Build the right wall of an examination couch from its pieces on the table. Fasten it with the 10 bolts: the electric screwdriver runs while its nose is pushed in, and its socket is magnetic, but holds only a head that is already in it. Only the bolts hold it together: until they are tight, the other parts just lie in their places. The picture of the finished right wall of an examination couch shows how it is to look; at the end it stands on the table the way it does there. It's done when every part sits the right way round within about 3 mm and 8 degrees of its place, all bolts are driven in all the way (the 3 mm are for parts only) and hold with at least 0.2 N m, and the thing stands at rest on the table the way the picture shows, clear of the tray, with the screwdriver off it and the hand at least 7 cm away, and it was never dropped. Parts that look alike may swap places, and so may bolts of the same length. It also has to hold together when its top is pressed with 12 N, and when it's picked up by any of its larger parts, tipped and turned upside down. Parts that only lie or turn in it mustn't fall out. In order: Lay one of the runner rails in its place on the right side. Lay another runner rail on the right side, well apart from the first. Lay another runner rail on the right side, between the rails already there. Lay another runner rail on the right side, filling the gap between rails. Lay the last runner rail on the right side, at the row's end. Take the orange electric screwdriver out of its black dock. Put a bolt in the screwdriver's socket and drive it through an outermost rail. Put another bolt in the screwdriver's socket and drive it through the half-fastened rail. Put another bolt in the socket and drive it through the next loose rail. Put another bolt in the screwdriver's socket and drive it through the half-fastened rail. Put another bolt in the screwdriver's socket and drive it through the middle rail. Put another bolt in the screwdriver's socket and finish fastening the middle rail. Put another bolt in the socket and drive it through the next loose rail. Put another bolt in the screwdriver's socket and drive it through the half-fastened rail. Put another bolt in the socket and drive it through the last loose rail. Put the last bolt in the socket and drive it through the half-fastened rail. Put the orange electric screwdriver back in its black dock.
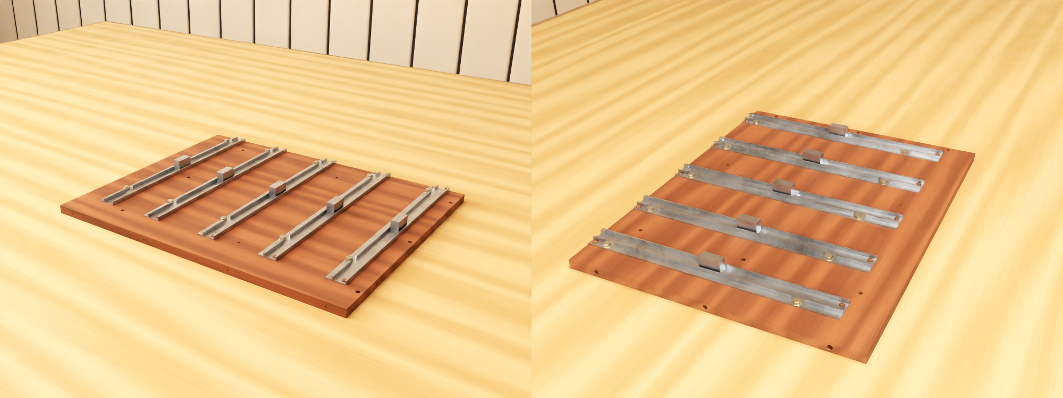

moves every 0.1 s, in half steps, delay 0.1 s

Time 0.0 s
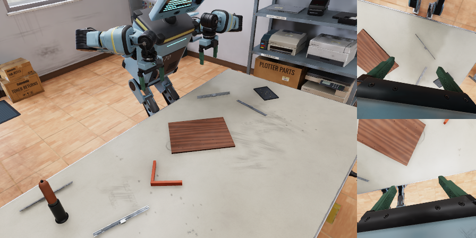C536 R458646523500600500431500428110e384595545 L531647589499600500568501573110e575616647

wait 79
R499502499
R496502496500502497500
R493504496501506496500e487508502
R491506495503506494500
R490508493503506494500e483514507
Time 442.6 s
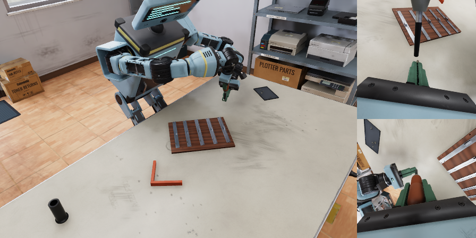C536 R550666548506590544457542420031e471620505 L551701566464564433412500547002e568660679

R499512513
R499510510
R497506506
R495502503
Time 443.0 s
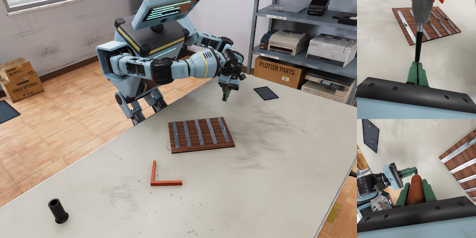C536 R549668550506590544456542420031e471621505 L551701566464565433412500547002e568660679

R489500506497502495500
R481500510494506486500
R479500511490494478500
R484498512486474474500e478486480
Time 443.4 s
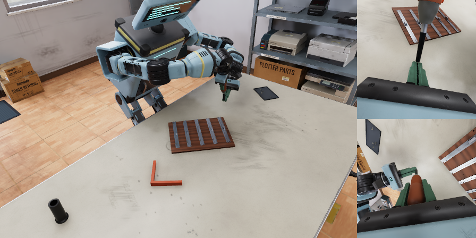C536 R545668552517591539464542417031e466619500 L551701566464565433412500547002e568661679

R492500506484448470500
R497502503483424466500e497512495
R500500497482412463500
R500502500480408463500
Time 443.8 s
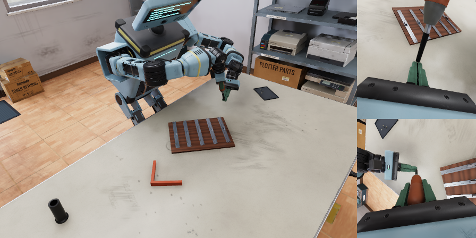C536 R544668552519591537527531409031e465620498 L551701566464565433412500547001e568661679

R500504503480414466500e504516501
R501504501483422468500
R501502501489450479500
R503500500495482493500
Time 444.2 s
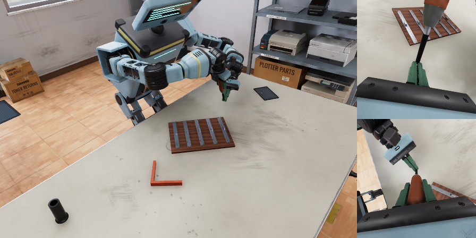C536 R544668553519591537569514429031e465624498 L551701566464565433412500547002e568661679

R501500501
L500498500
hold
hold
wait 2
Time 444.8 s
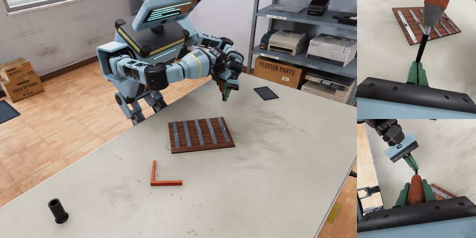C536 R545668553519591536570513430031e465623498 L551701566464565433412500547002e568661679

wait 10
L499500499499500499514
hold
hold
hold
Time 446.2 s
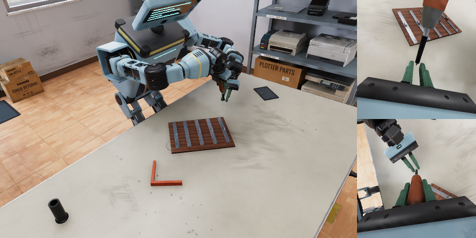C536 R545669553519591536570513430031e465624498 L551701565464564432412501547016e568661679

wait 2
L501500501
R500494497 L503500505
R498490496 L505502512
R490490491500508503500 L511502515500508492500
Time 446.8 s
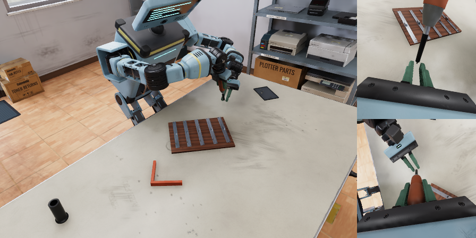C536 R545668552519591536570513430031e465623498 L552701567464564432412500547016e568661680

R481494485501522511500e488482492 L519502512499520477500
R468498479500536518500 L530502514498532463500
R462500474499544526500 L541506518498542455500
R447502463499550528500 L552510526499546450500
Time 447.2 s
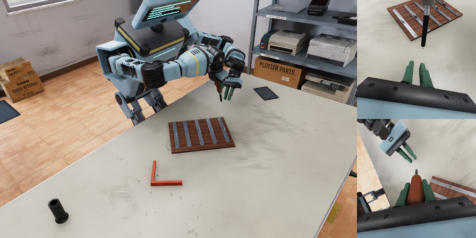C536 R538668548515594531548521415031e461619495 L558702570467572439427521565016e568658680

R434498457497552527500e453470471 L562504529499550450500
R424502453496552523500 L565504532502552453500
R425506449496552523500 L567506530502554456500
R431510451494552524500 L567508530503556457500
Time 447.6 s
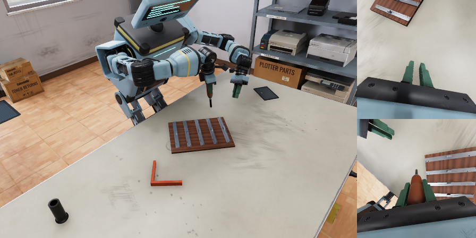C536 R521669536507597523501523403031e450614488 L574703578473584453476541588016e570655678

R438508455493552523500e454476483 L568504532502558459493
R444510460493552520500 L567504533505558461500e512496487
R453512469492548517500 L568504535508560464500
R471514479494540513500 L571500529507562466500
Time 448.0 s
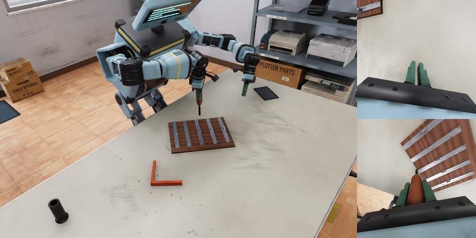C536 R511671529501599516466515407031e441610485 L588703584480591465522539589007e572653675

R487526491495530512500 L567510530510562468500
R499516499496518507500 L568508532510562471500
L568506532511564472500
L567506530514564475500
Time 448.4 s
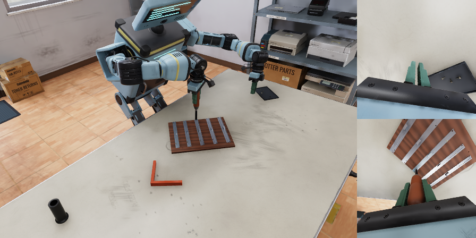C536 R509675528498599513452510413031e442610485 L605705592488598482572521566007e574652670

L562506529514564478500e508486473
R500500500 L555510525515564481500
L547512523515560484500
L531514517514548488500
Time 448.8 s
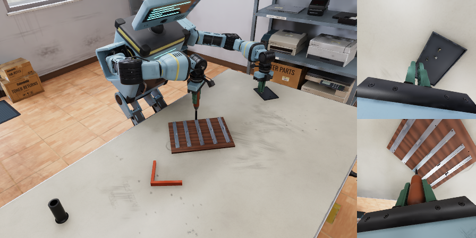C536 R509675528498599513452511413031e442610485 L615707597495600495595507532007e575650664

L518514510511536491500
L506514503507522495500
hold
hold
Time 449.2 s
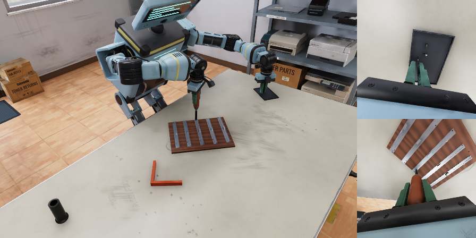C536 R509675528498599513452511413031e442610485 L617710598498600501599502514007e575650662

L500500500500500500500
hold
hold
hold
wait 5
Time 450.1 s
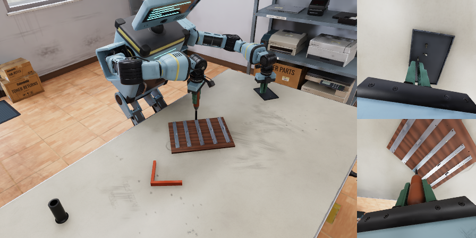C536 R509675528498599513452511413031e442610485 L617710598498600501599502514007e575650662

hold
hold
hold
hold
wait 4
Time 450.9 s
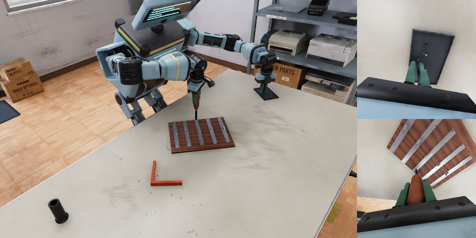C536 R509675528498599513452511413031e442610485 L617710598498600501599502514007e575651662

R496504502
R493510505
R493512505
R497508503
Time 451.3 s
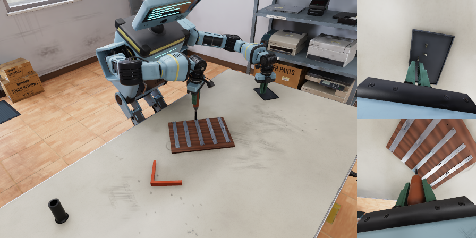C536 R508677529498599513452511413031e442611485 L617710598498600501599502514007e575651662

R499504504
R499502507
R498500514493500499500
R498498517487500499500
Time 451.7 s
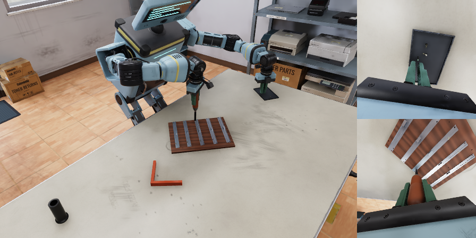C536 R508678530498599512452510413031e443611486 L617710598498600501599502514007e575651662

R497496519486500498500
R495498517486500498500
R496498513490500499500
hold
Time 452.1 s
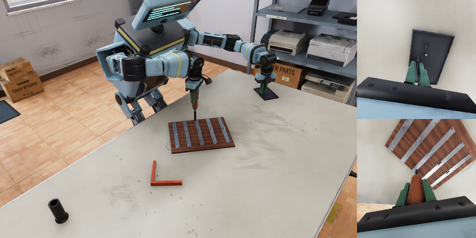C536 R508677534500600500452500412031e446607488 L617710598498600501599502514007e575650662

hold
hold
R500500503499500501500
hold
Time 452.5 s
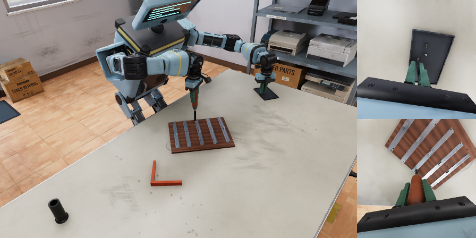C536 R508677534500600500452500412031e447607489 L617710598498600501599502514007e575650662

R499498501
hold
hold
hold
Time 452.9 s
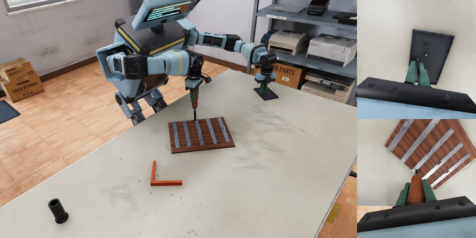C536 R508677534500600499452499412031e447607489 L617710598498600501599502514007e575650662

hold
hold
hold
hold
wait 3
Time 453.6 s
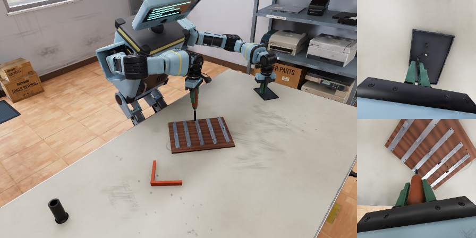C536 R508677534500600499452499412031e447607489 L617710598498600501599502514007e575650662

hold
hold
hold
hold
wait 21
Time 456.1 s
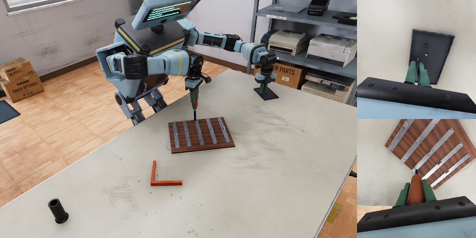C536 R508677534500600499452499412031e447607489 L617710598498600501599502514007e575650662

hold
hold
hold
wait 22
L499498501500500500505
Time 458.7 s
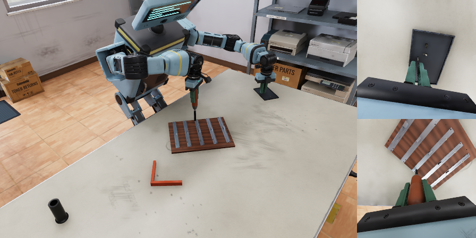C536 R508677534500600499452499412031e447607489 L617710598498600501599502514007e575650662

L502490504500494500500
L505478510500486500500
L510480525499480499500
L515490543500474497500
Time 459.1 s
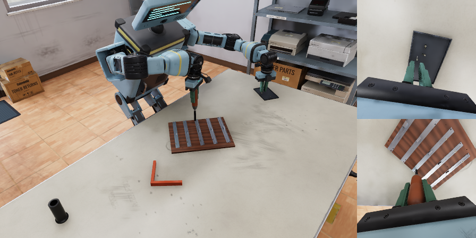C536 R508677534500600499452500412031e447607489 L618706601498600500597501524012e575649664

L514508542500476500500
L507522522500482500500
L503520508500490500500
hold
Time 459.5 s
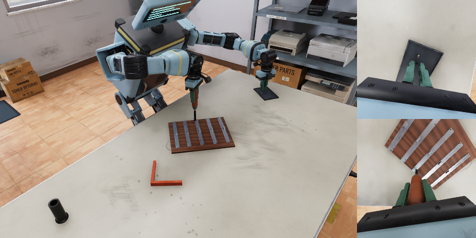C536 R508677534500600499452499412031e447607489 L620709606499600500593501537012e574650668

hold
L499500499
hold
hold
hold
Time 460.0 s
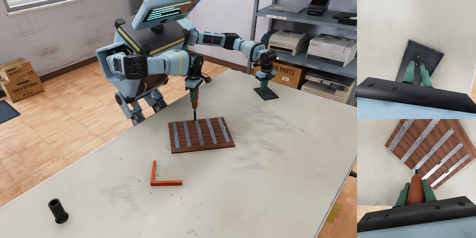C536 R508677534500600499452499412031e447607489 L620709606499600500593501537012e574650668

hold
hold
hold
hold
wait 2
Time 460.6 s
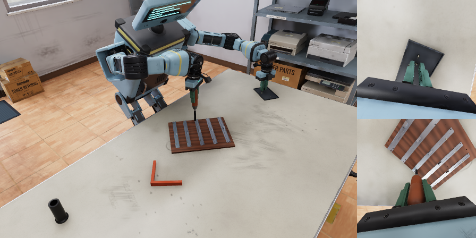C536 R508677534500600499452499412031e447607489 L620709606499600500593501537012e574650668

hold
hold
hold
hold
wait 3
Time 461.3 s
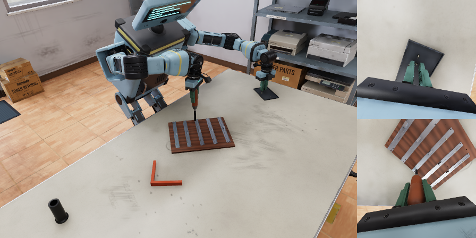C536 R508677534500600499452499412031e447607489 L620709606499600500593501537012e574650668

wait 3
R499502501
R499506501
R500510500
R500512500
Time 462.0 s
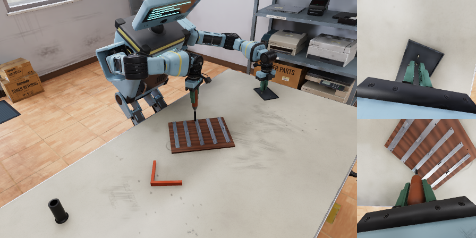C536 R508678534500600499452499412031e447607489 L620709606499600500593501537012e574650668

hold
hold
R499508501
hold
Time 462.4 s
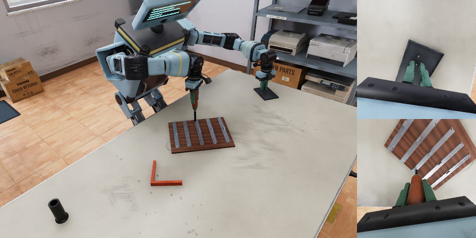C536 R508679534500600499452499412031e447607489 L620709606499600500593501537012e574650668

R499510501
hold
hold
hold
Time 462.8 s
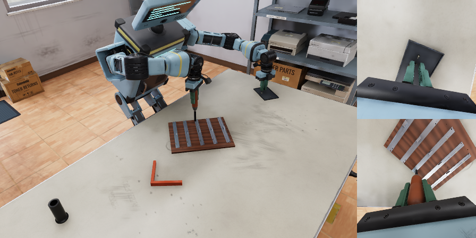C536 R508679534500600499452499412031e447608489 L620709606499600500593501537012e574650668

hold
Re496562480 L500500503
R499508499e498564482 L499502507
R499510499 L498502509
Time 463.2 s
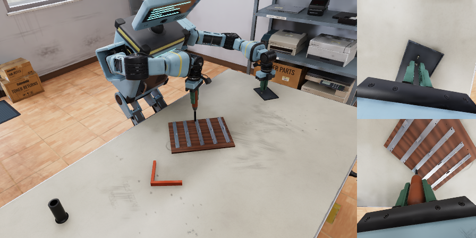C536 R508679534500600498452499412031e447612487 L620710608499600500593501537012e574650669

R499512499 L496504507
L496502510500498500500
L496502513
L498502511
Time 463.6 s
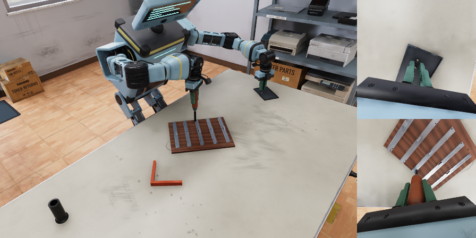C536 R508679534500600499452499412031e447615487 L619710609499600500593501538012e574650671

L498504509
R499510499 L499508504
L500510500
R499510501 L500510500
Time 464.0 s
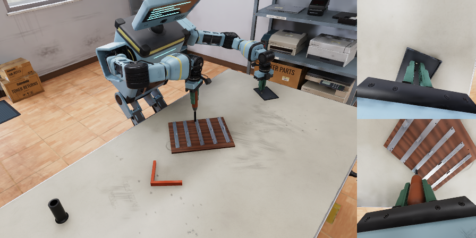C536 R508680534500600499452499412031e447615487 L619712610499600500593501538012e573650672

R499510501 L500510500
L500510500
L501510499
R499510499 L500500500
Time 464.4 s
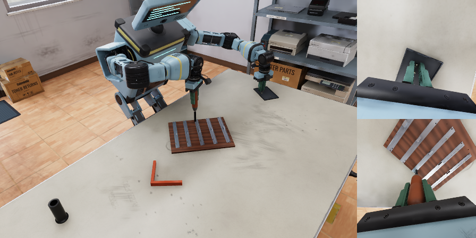C536 R508680534500600498452499412031e447615487 L619713611499600500593501538012e573651672

hold
R500510500
hold
hold
hold
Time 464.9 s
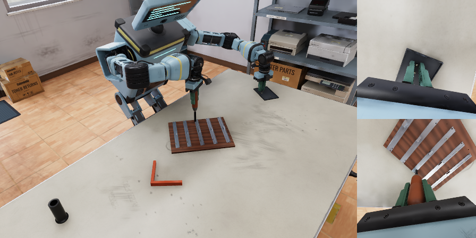C536 R508680534500600499452499412031e447615487 L619713611499600500593501538012e573651672

L501500499500500500487
L501502499
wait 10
L500502500
L500500503
L499498504
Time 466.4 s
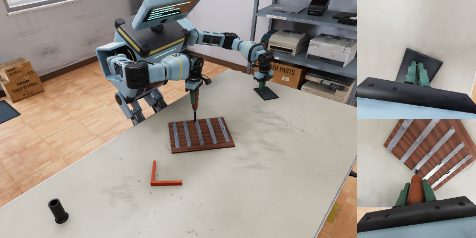C536 R508680534500600499452499412031e447615487 L619713611499600500593501538006e573651672

L499500507
L499502507
hold
L501502501500500500514
